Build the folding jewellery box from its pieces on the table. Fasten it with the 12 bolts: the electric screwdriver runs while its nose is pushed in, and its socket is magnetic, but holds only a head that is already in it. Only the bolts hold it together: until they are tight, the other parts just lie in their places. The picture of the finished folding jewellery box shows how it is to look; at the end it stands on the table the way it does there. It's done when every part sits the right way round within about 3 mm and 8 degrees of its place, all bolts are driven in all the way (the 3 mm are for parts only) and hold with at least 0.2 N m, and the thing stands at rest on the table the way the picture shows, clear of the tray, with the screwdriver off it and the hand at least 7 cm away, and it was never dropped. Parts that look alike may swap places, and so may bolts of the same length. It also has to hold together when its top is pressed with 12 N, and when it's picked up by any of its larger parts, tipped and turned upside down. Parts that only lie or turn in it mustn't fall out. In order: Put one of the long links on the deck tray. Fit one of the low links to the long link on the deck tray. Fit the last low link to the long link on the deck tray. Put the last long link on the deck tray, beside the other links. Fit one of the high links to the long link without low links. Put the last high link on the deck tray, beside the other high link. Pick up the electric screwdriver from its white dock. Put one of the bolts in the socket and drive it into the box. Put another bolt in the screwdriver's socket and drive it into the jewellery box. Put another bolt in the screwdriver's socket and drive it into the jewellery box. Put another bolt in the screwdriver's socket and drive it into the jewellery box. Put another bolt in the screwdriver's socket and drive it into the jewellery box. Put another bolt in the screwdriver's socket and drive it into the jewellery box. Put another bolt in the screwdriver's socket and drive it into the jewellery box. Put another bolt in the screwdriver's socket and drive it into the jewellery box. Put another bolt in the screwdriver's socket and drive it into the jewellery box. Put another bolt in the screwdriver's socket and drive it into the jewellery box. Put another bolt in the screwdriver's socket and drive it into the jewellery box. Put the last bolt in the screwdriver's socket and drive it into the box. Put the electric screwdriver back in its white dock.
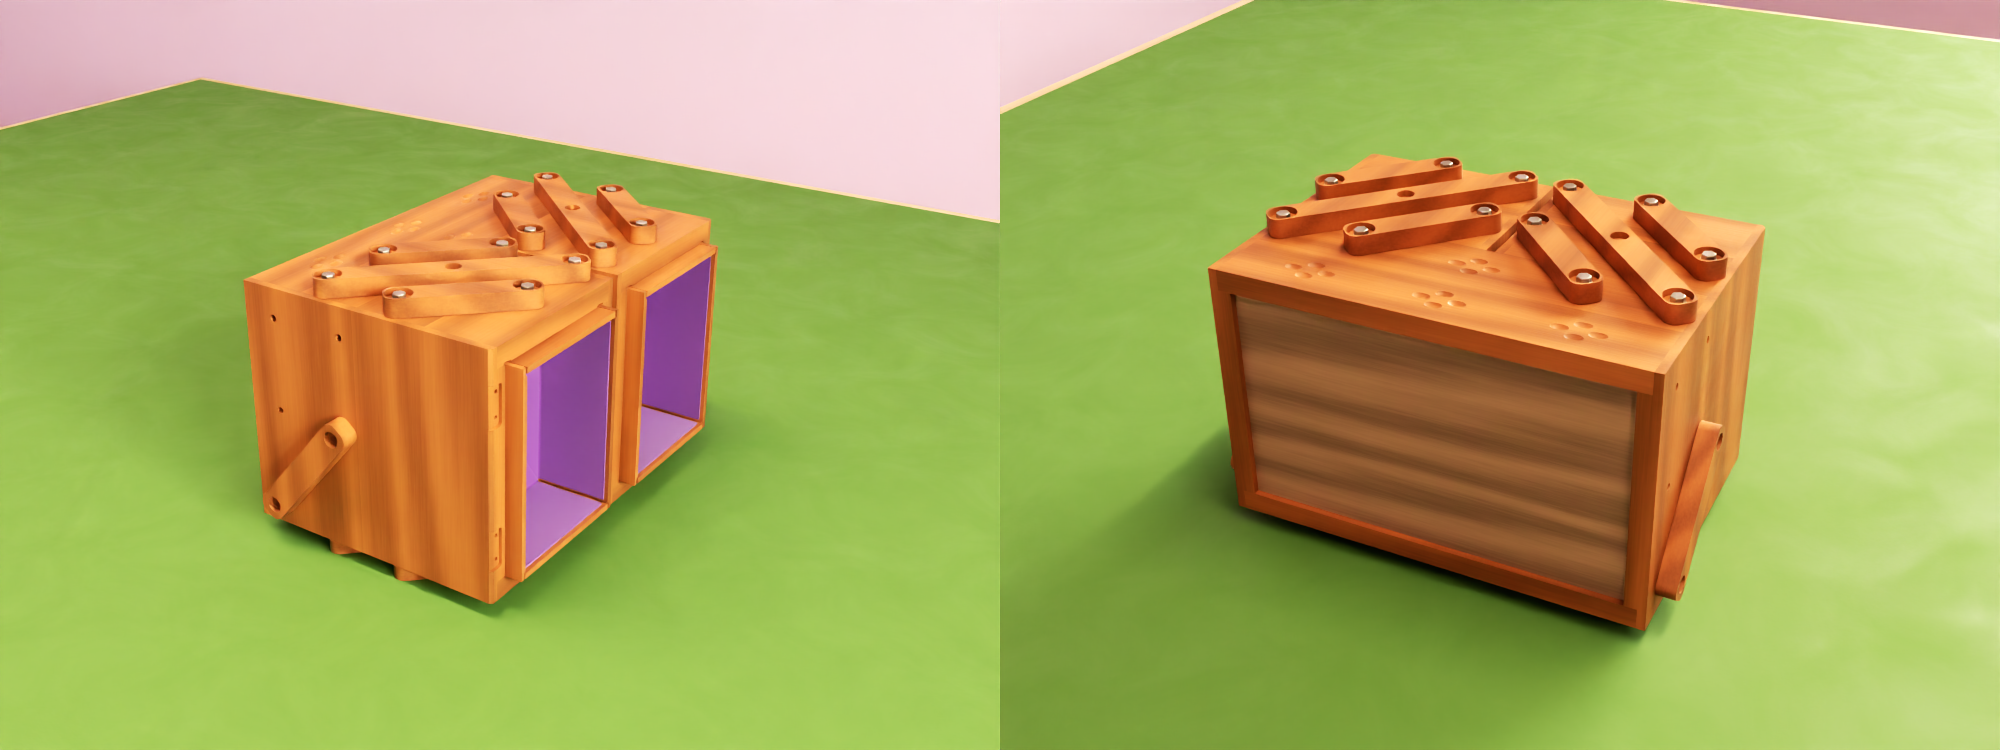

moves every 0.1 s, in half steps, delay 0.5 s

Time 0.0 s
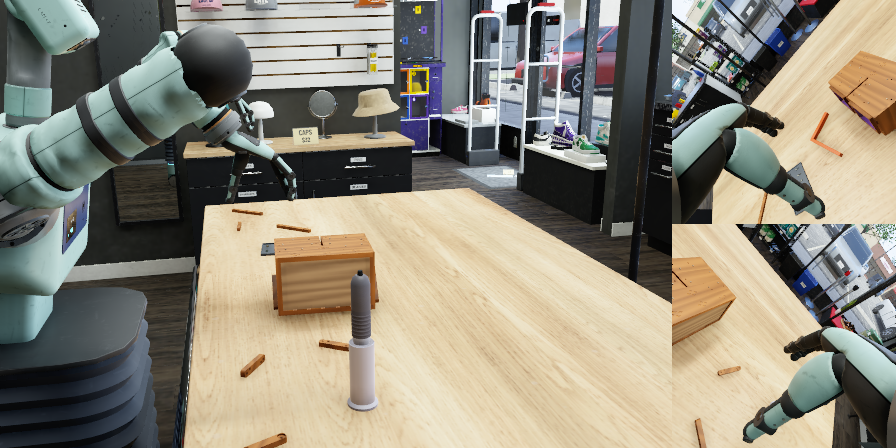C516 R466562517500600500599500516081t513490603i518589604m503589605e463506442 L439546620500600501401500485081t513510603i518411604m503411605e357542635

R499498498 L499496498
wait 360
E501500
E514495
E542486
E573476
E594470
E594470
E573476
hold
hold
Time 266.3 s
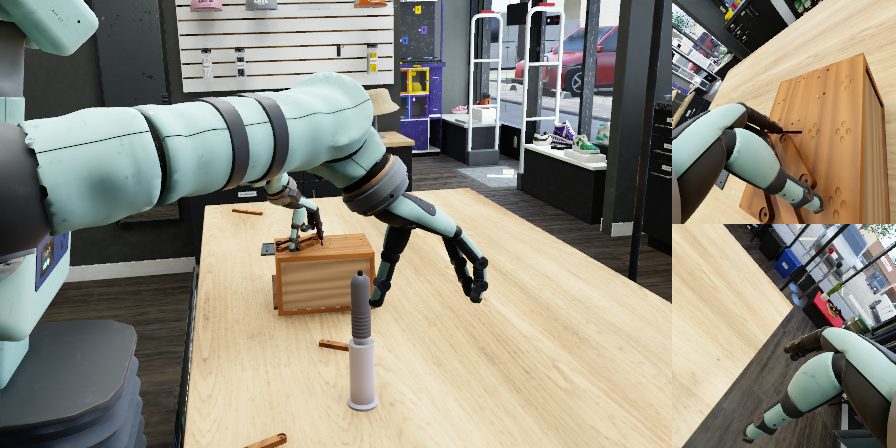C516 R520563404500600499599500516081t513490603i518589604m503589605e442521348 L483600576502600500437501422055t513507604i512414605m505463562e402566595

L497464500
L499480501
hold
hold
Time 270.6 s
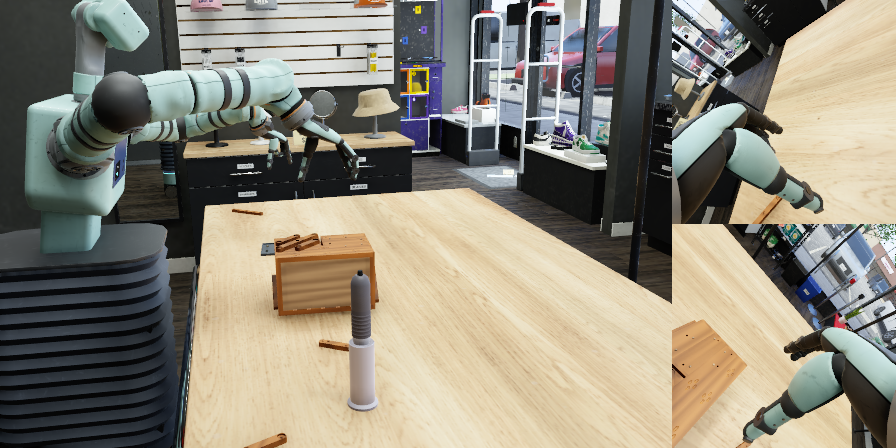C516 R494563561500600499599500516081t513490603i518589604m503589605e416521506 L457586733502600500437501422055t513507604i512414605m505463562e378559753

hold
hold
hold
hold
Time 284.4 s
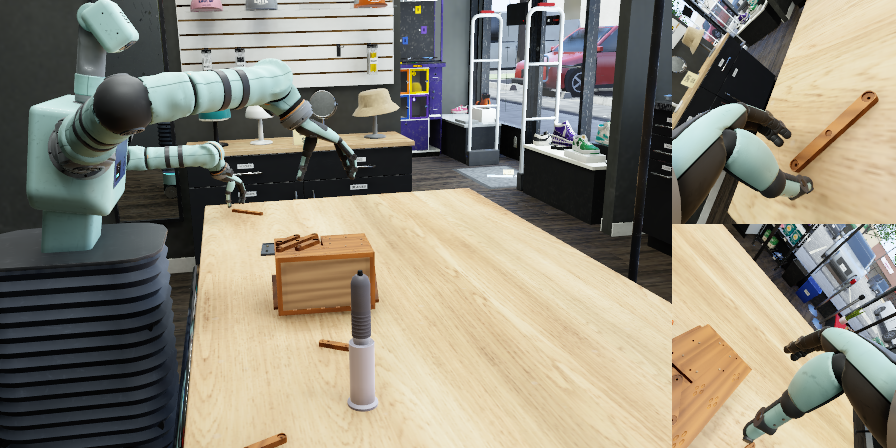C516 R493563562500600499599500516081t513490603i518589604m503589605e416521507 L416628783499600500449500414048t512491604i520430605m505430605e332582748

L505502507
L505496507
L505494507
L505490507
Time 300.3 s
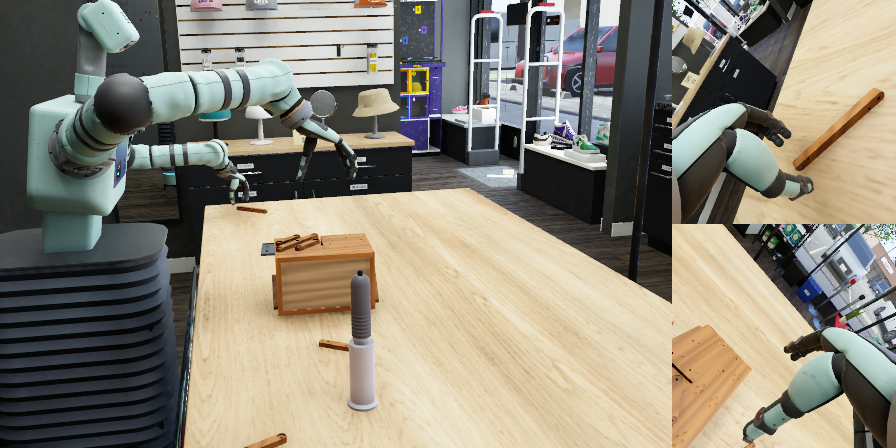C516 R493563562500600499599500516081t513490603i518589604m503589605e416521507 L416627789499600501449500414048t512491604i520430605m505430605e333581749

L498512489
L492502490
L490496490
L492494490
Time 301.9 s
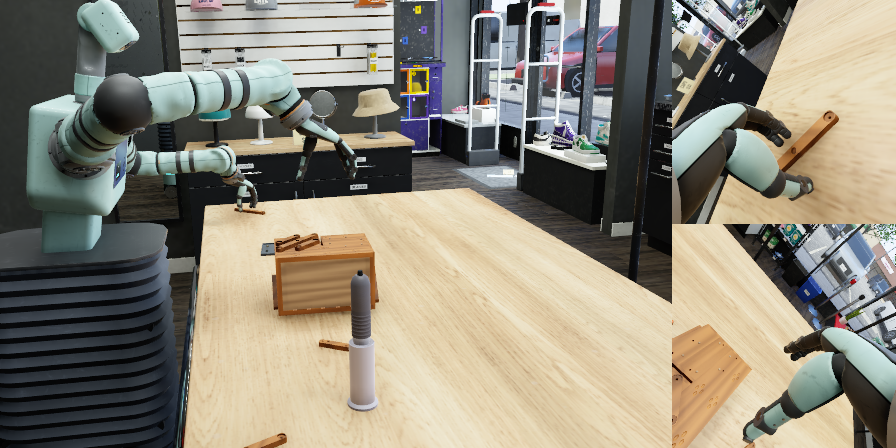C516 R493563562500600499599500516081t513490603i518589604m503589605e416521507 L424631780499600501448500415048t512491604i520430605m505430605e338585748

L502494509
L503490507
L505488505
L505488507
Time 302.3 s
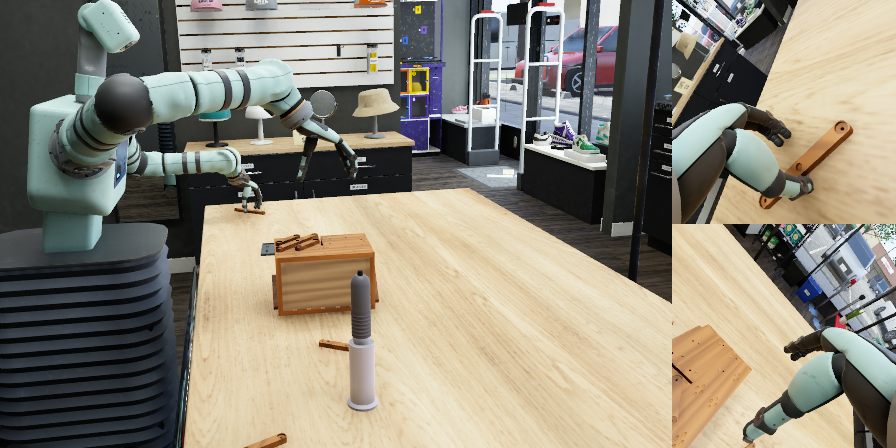C516 R493563562500600499599500516081t513490603i518589604m503589605e416521507 L427633785499600501448500415048t512491604i520430605m505431605e342585748

L505490507
L504492509
L504492509
L505490507
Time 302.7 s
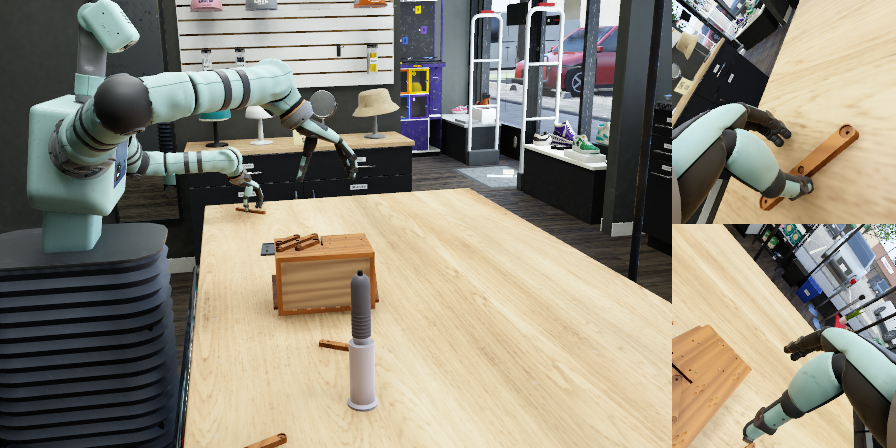C516 R493563562500600499599500516081t513490603i518589604m503589605e416521507 L428632787499600501448500415048t512491604i520430605m505431605e343585749

L501486504
L495482503
L479482502e485482505
L463484501
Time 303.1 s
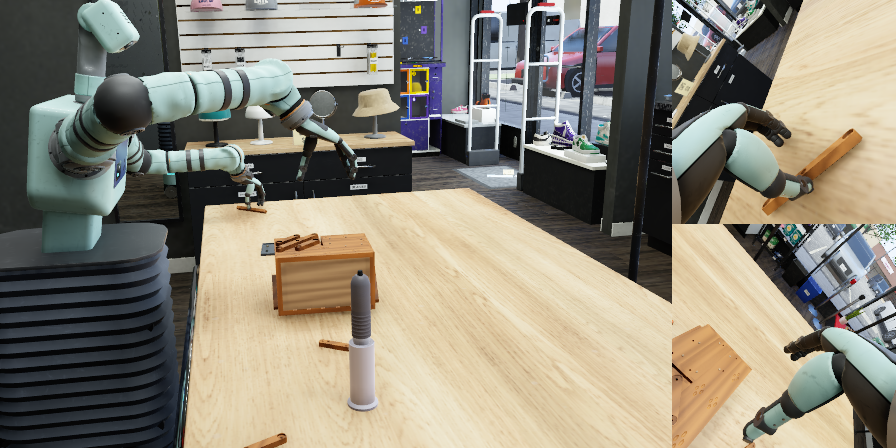C516 R493563562500600499599500516081t513490603i518589604m503589605e416521507 L430631789499600501448500415048t512492604i520430605m505431605e345584750

L453488501
L449494502
L457496502
L469498502
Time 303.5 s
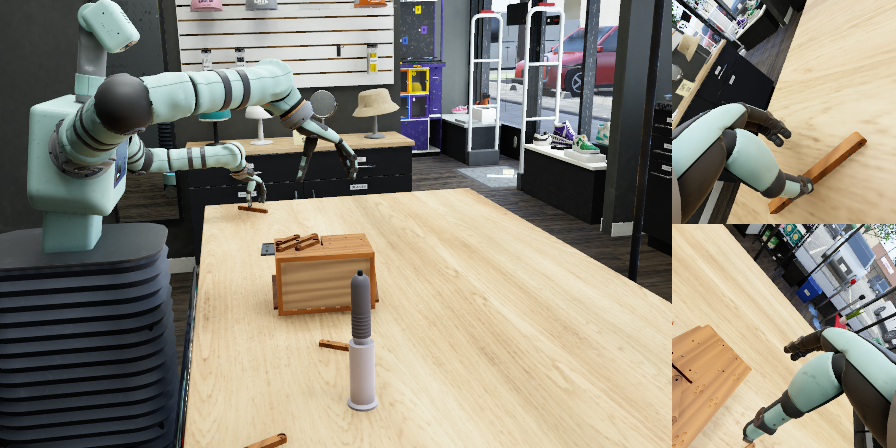C516 R493563562500600499599500516081t513490603i518589604m503589605e416521507 L429628790499600501448500415048t512491604i520430605m505430605e344582750

L482498500
hold
hold
hold
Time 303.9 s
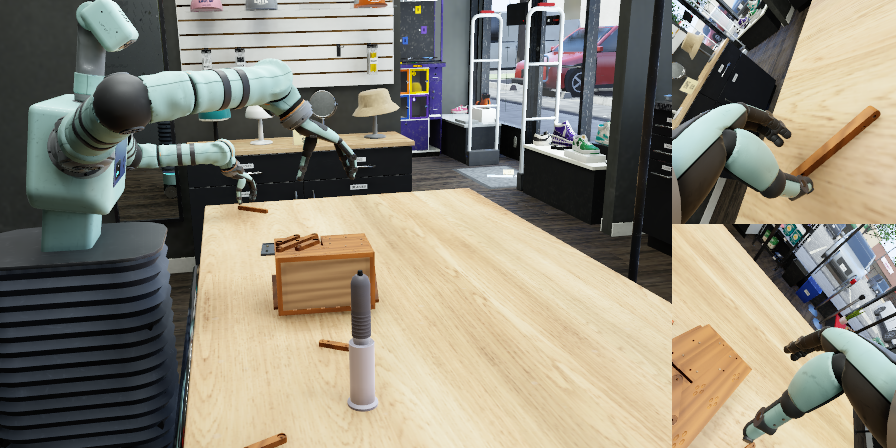C516 R493563562500600499599500516081t513490603i518589604m503589605e416521507 L419627791499600501448501415048t512491604i520430605m505430605e334579750

hold
hold
hold
hold
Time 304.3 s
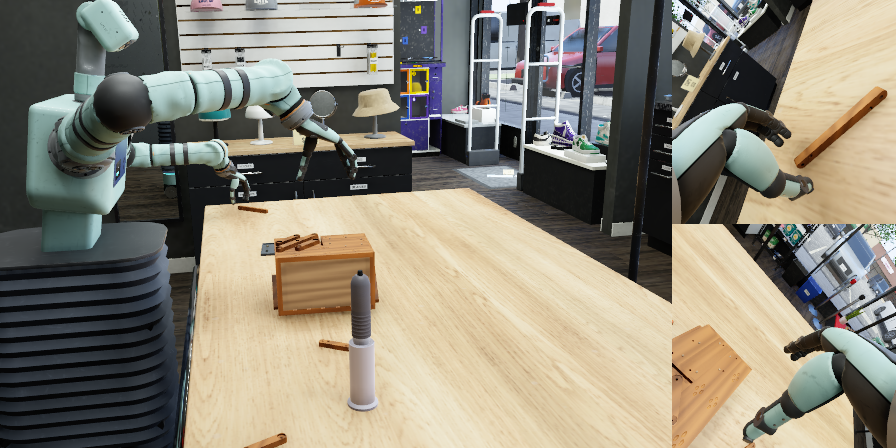C516 R493563562500600499599500516081t513490603i518589604m503589605e416521507 L416627791499600501448500415048t512491604i520430605m505430605e332578749

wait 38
L505498493
L520500482498502500500
L533506470
L540510461500504500500
L536514464500504500500
L521520478
L504518489
L494508491500502498500
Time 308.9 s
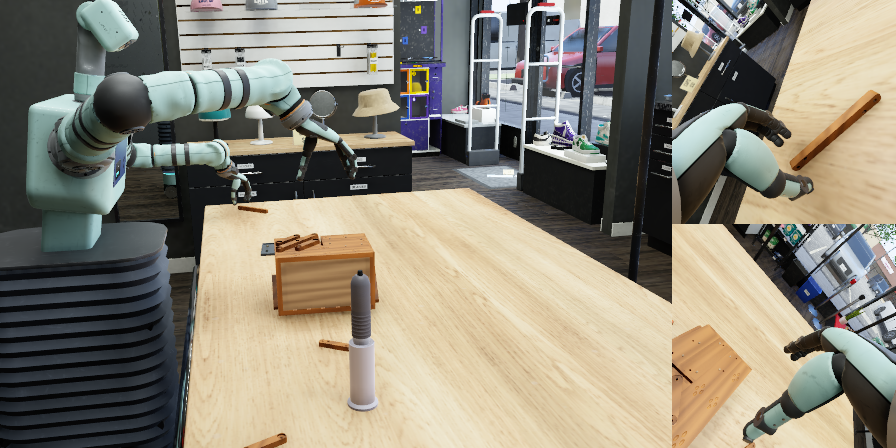C516 R493563562500600499599500516081t513490603i518589604m503589605e416521507 L420628789499600501447500415048t512491604i520430605m505430605e336580750

L490500488
L492494490
L492490490
L492488490
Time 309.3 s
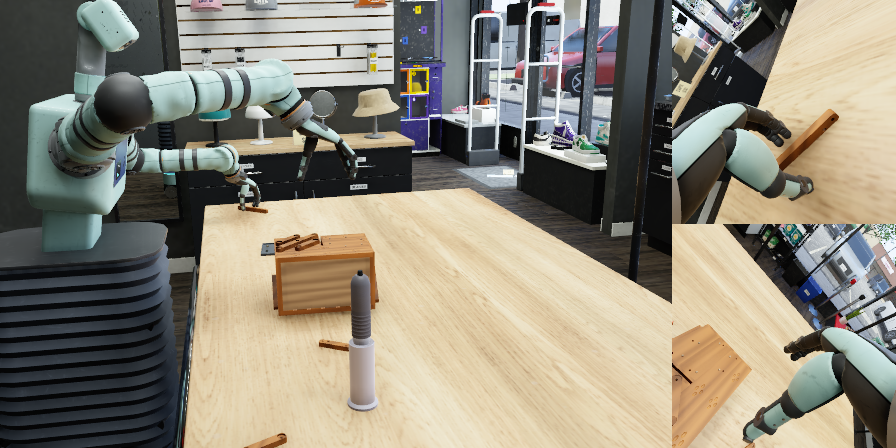C516 R493563562500600499599500516081t513490603i518589604m503589605e416521507 L426632783499600501446500416048t512491604i520430605m505430605e340584749

L494490491
L492492490
L498492498
L509492514
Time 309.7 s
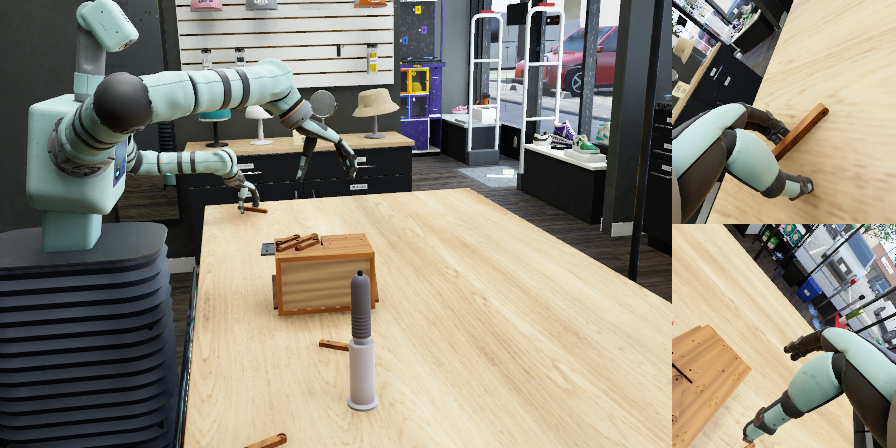C516 R493563562500600499599500516081t513490603i518589604m503589605e416521507 L425632780499600501445500417048t512491604i520430605m505430605e337584748

L517496526
L520504533
L515510527
L507512514
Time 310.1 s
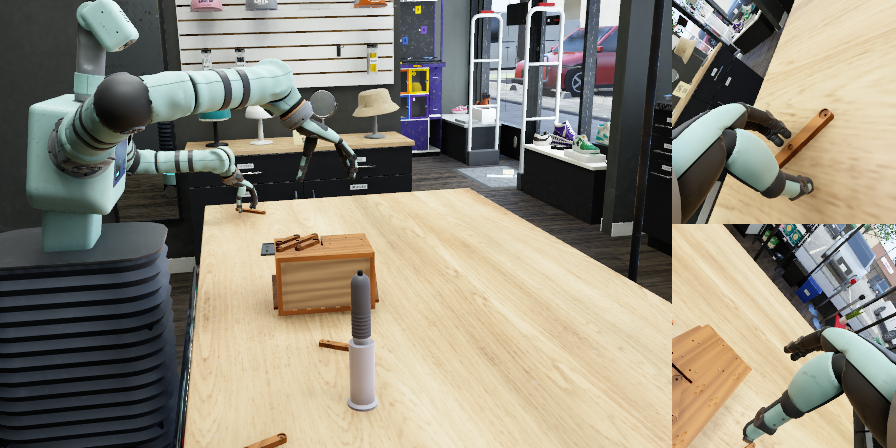C516 R493563562500600499599500516081t513490603i518589604m503589605e416521507 L423631779499600501445500417049t512491604i520430605m505430605e336583748

L503508507
L503500507
L502496509
L502492509
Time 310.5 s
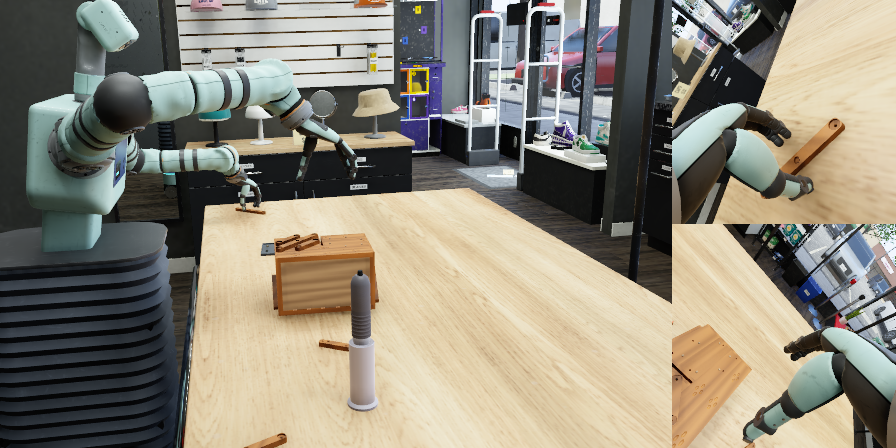C516 R493563562500600499599500516081t513490603i518589604m503589605e416521507 L427632785499600500445500417049t512491604i520430605m505430605e342584749

L505488507
L505488505
L503488507
L502490509
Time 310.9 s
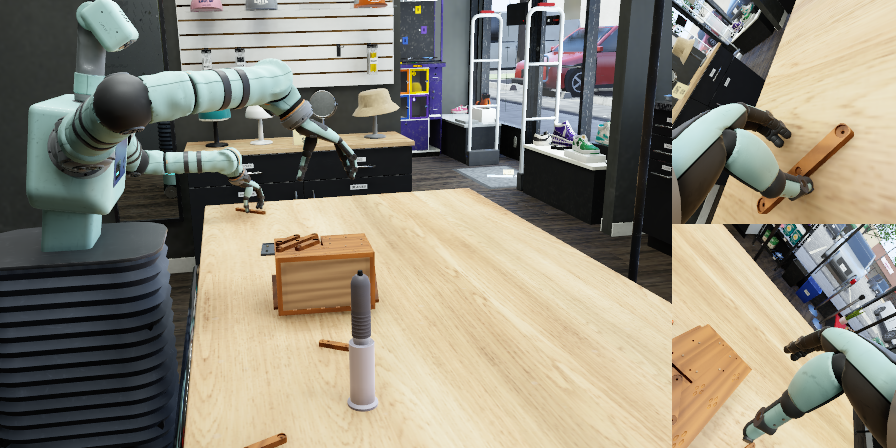C516 R493563562500600499599500516081t513490603i518589604m503589605e416521507 L429633787499600501445500417048t512491604i520430605m505431605e343584749

L502492509
L505492507
L505488507
L501482504
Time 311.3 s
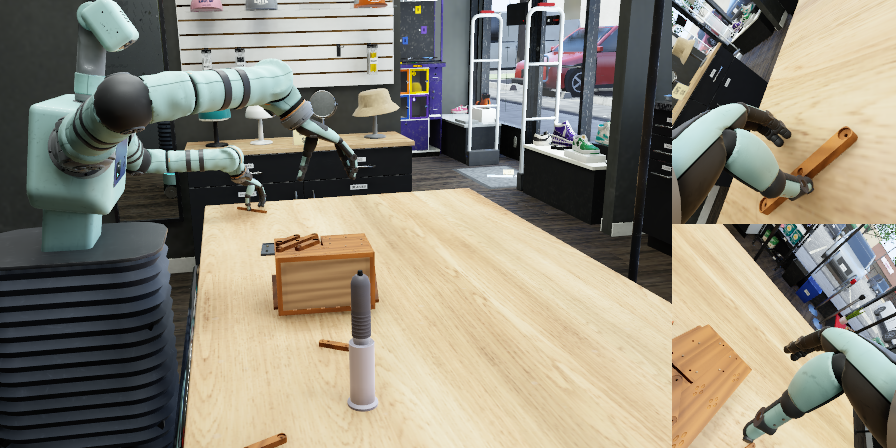C516 R493563562500600499599500516081t513490603i518589604m503589605e416521507 L430632788499600501445500417048t512491604i520430605m505431605e344583750

L487480502
L469482502
L454488503
L448492504
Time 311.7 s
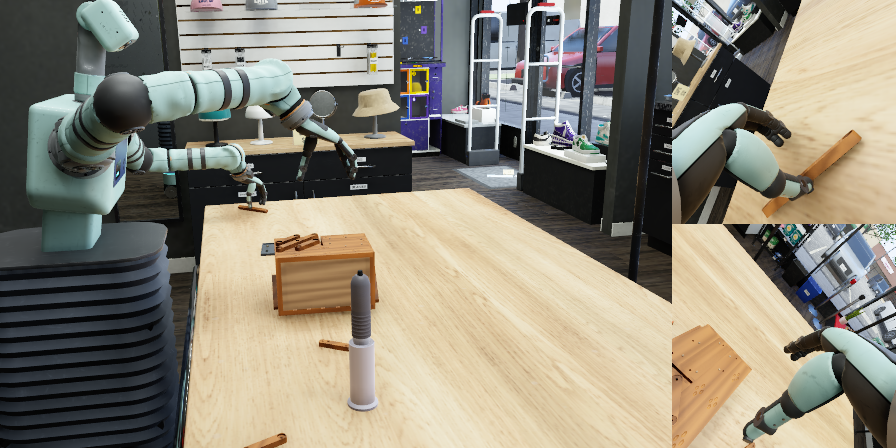C516 R493563562500600499599500516081t513490603i518589604m503589605e416521507 L431630790499600501445500417048t513491604i520430605m505431605e346582750

L453496503
L463498501
L475498501
L490498500
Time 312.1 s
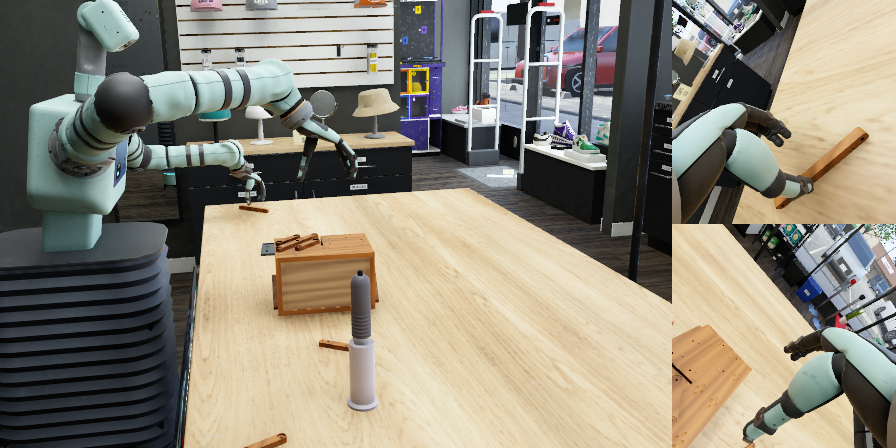C516 R493563562500600499599500516081t513490603i518589604m503589605e416521507 L427627791499600501445500417048t513491604i520430605m505430605e340580751

hold
hold
hold
hold
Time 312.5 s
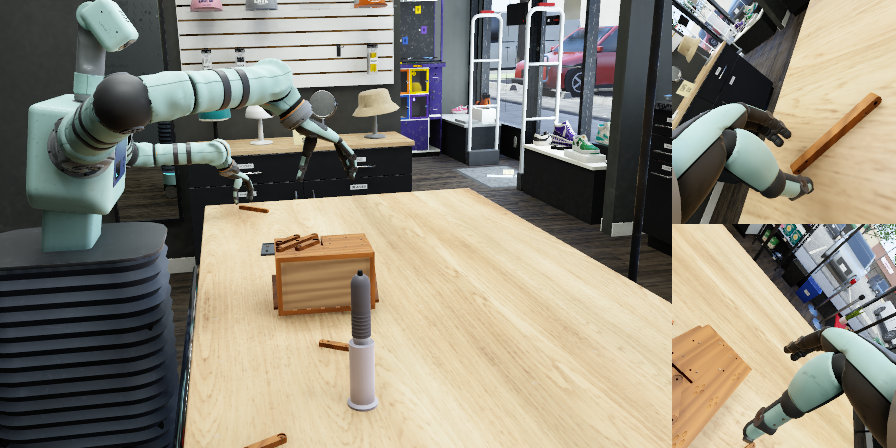C516 R493563562500600499599500516081t513490603i518589604m503589605e416521507 L418627792499600501445500417048t513491604i520430605m505430605e333578750

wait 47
L503498495
L515500485
L530502473
L538506463500502500500
L538512463
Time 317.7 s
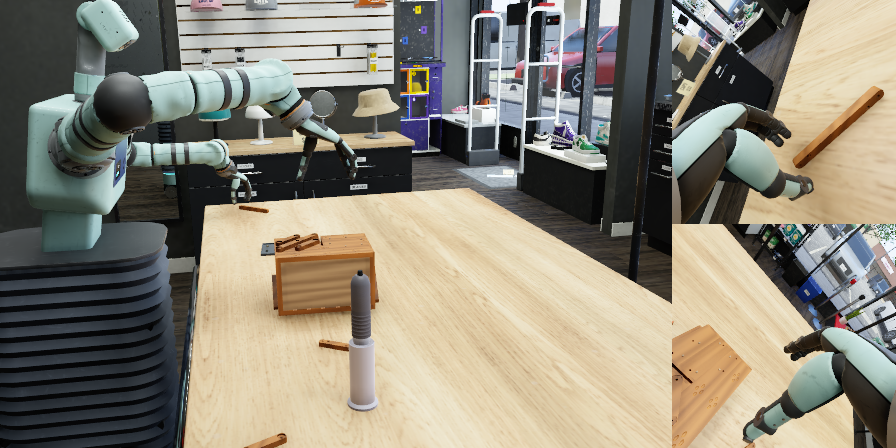C516 R493563562500600499599500516081t513490603i518589604m503589605e416521507 L417627792499600501445500417048t513491604i520430605m505430605e333578750

L523518476500502500500
L509518487
L498510491
L492502490
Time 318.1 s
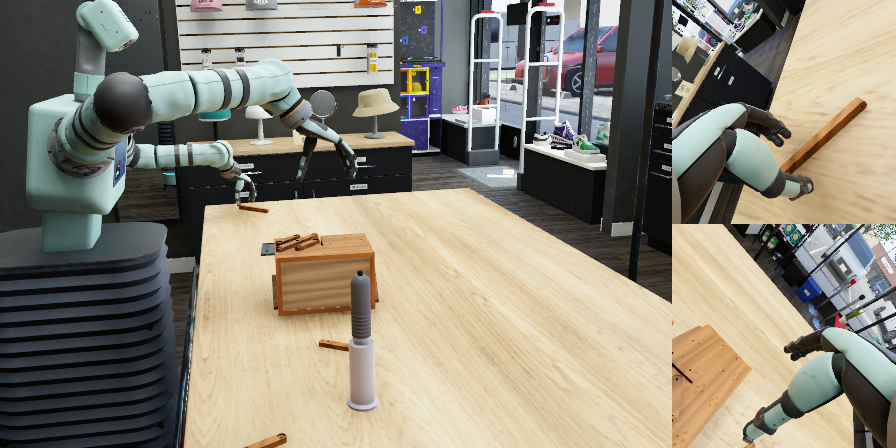C516 R493563562500600499599500516081t513490603i518589604m503589605e416521507 L423629787499600501444500417048t513491604i520430605m505430605e337581750

L492496490
L492492490
L492492490
L492492490
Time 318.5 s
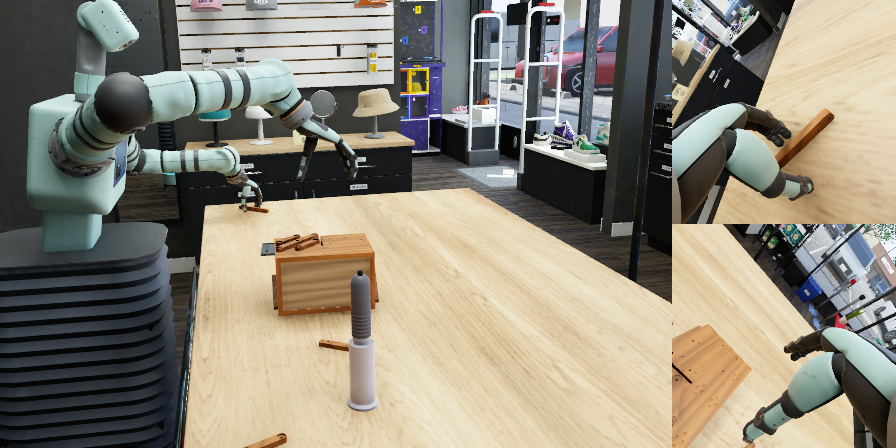C516 R493563562500600499599500516081t513490603i518589604m503589605e416521507 L427632783499600501444500417048t513491604i520430605m505430605e340583749

L492490490
L494488491
L494484491
L490480498
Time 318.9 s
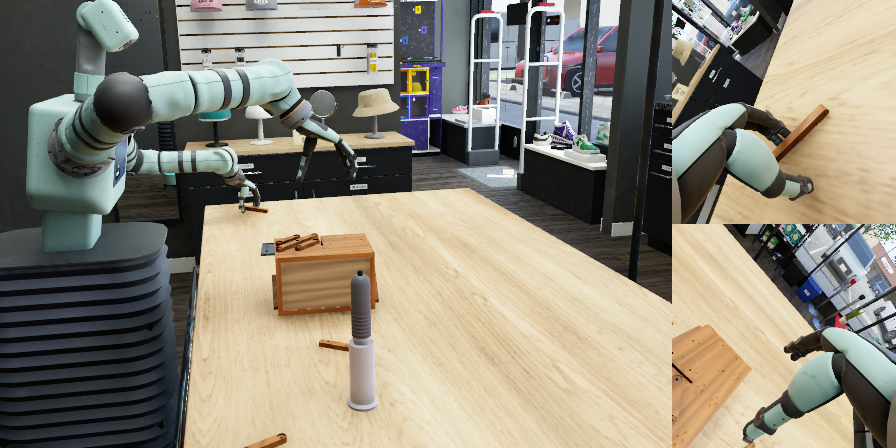C516 R493563562500600499599500516081t513490603i518589604m503589605e416521507 L425632781499600501444500417048t513491604i520430605m505430605e339584748

L485480515
L478484530
L470490537
L472494537
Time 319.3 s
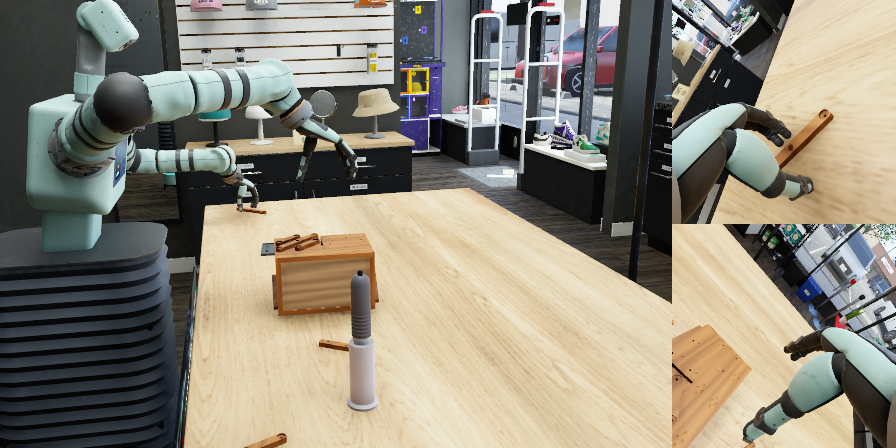C516 R493563562500600499599500516081t513490603i518589604m503589605e416521507 L424630779499600501444500417049t513491604i520430605m505430605e336583749

L477496532
L483498523
hold
hold
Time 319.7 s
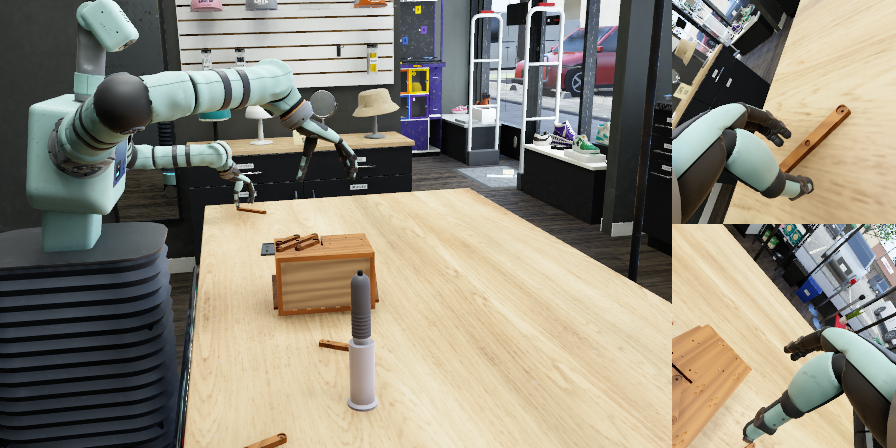C516 R493563562500600499599500516081t513490603i518589604m503589605e416521507 L420627784499600501444500417049t513491604i520430605m505430605e334580749

L498496500
hold
hold
hold
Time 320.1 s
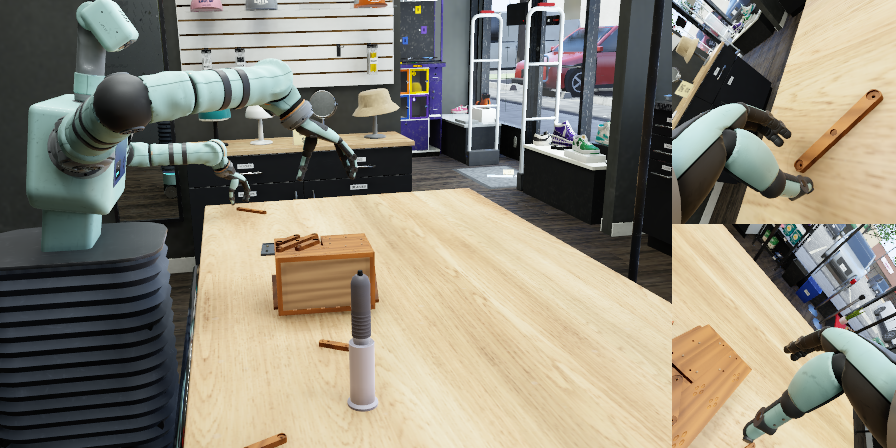C516 R493563562500600499599500516081t513490603i518589604m503589605e416521507 L416627790499600500444500417049t513491604i520430605m505430605e331578749

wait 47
Lt500497500i500502500m500502500
L512498490t500495500
L528502481500498500500t501488499i500505500m500505499
L542504476t501482497i500509499m500509498
L548504473t502478495i499512498m500511497
L535508478500498500500t501481494i499512498m500511497
L517516487t501484495i499511498m500510498
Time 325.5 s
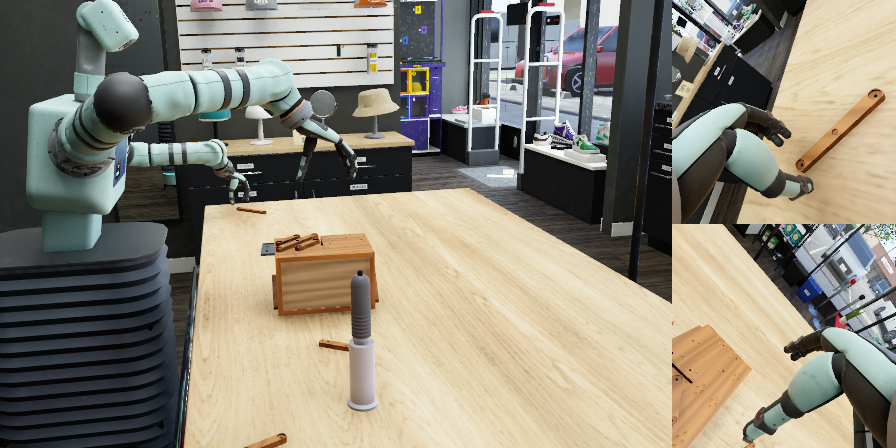C516 R493563562500600499599500516081t513490603i518589604m503589605e416521507 L416627790499600501444500417046t513490604i520431605m505431605e332578750

L505516493t498515504i501496502m500497503
L498514498
L496510499
L496512499t499512502
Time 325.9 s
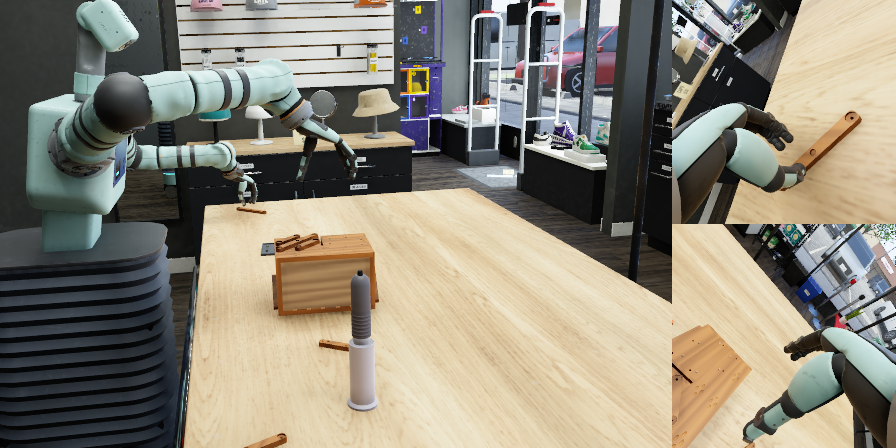C516 R493563562500600499599500516081t513490603i518589604m503589605e416521507 L426629785499600501445500417016t514470601i519442604m505441603e340582750

Lt500504501m500499500
hold
Lt501499500m500498500
Li500498500
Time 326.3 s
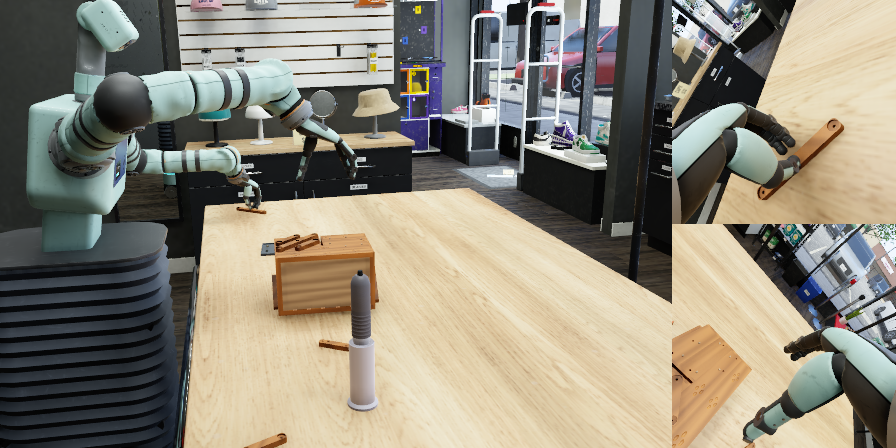C516 R493563562500600499599500516081t513490603i518589604m503589605e416521507 L427632784499600501445500416023t513476603i520441605m505441605e341584749

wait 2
Lt500497500i500502500m500502500
Lt500495500i500504500m500504500
hold
Lt500495500i500504500m500505500
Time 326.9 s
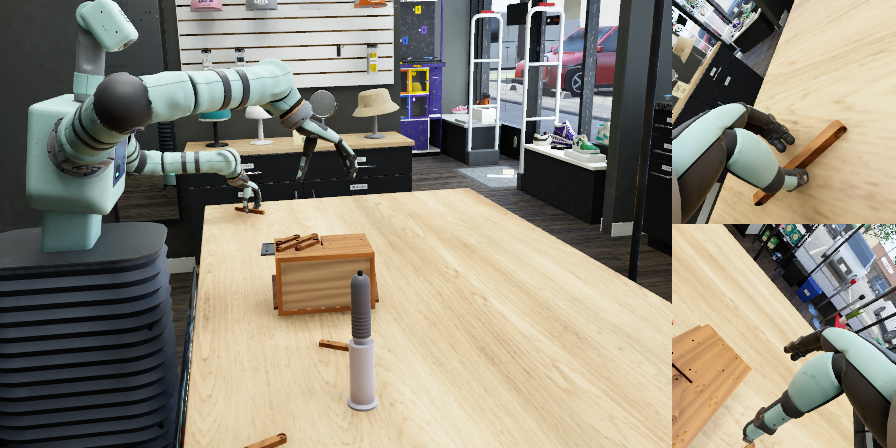C516 R493563562500600499599500516081t513490603i518589604m503589605e416521507 L427633784499600501445500416030t512482604i520440605m505439605e341584749

Lt500495500i500504500m500505500
Lt501494500i500504500
Lt501494500i500505500m500505500
L500502502t500493499i500505500m500505500
Lt500492499i500505500m500505500
Lt500492499i500505500m500505500
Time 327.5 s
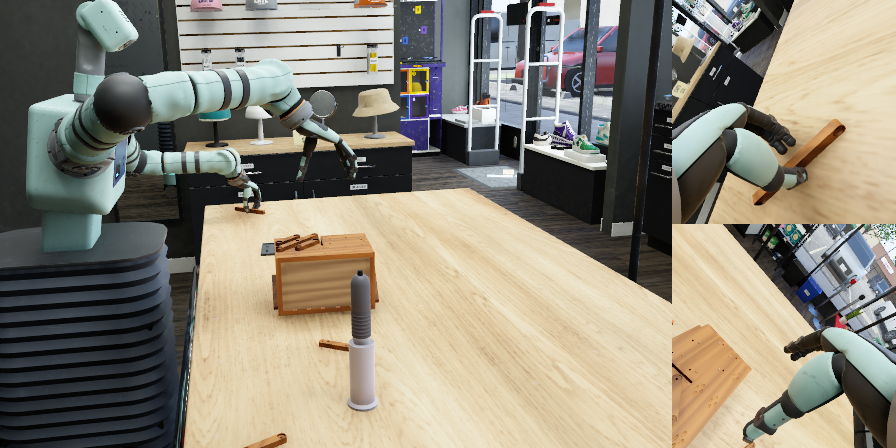C516 R493563562500600500599500516081t513490603i518589604m503589605e416521507 L427633784499600500445500416023t512480605i520444605m505444605e341584749

Lt501493499i500505500m500505500
Lt501493500i500505500m500505500
Lt501493500i500505500m500504500
L498502502t501496499i500501499m500501499
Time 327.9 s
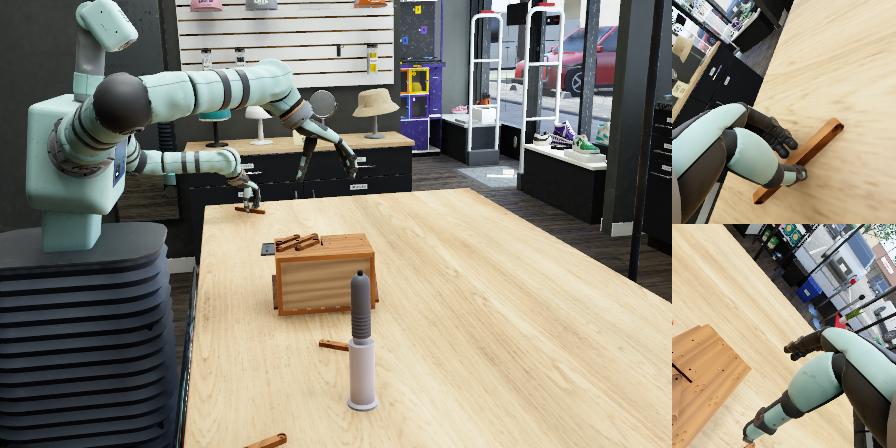C516 R493563562500600500599500516081t513490603i518589604m503589605e416521507 L427633784499600500445500416015t512478605i520450605m505450605e341584749

Lt501492497i499502498m500502498
Lt501495498i499501499m500501499
L498500502t500498500i500500501m500500501
L498498502t500501501m500499501
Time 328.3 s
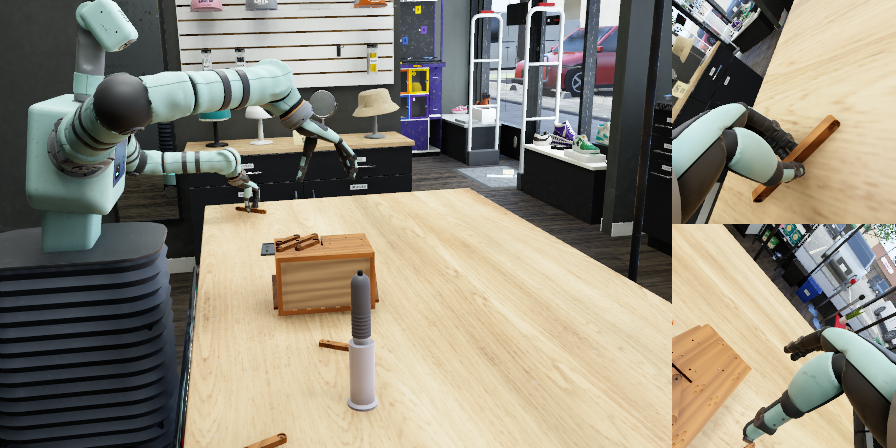C516 R493563562500600500599500516081t513490603i518589604m503589605e416521507 L427633784499600500445500416007t512475605i520455606m505455606e341584749

Lt500502501i500499501m500499501
L498494502t500503500i500497500m500498500
L496480501t500503500i500495500m500497500
L487466504t500505499i500492499m500492499
